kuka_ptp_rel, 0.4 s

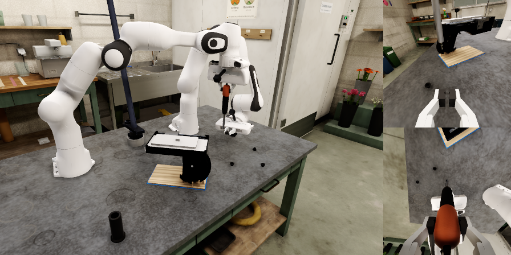R joints 59 37 0 57 0 85 -45, 445 266 381, 0 0 -100, -97 -23 0, 34. L joints -37 19 9 151 74 80 6, 419 340 125, 27 -95 -17, -96 -25 -9, 5. Camera 1133 -549 649, -69 60 -41, 65 76 2

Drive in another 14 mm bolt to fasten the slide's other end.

R: PTP_REL {A1 -5.13, A2 -10.61, A3 2.35, A4 10.67, A5 -0.89, A6 0.15, A7 -21.98}
R: GRIP(24.2)
L: PTP_REL {A1 -1.32, A2 2.59, A3 -2.86, A4 -7.36, A5 -18.34, A6 2.96, A7 -12.05}
L: GRIP(7.6)
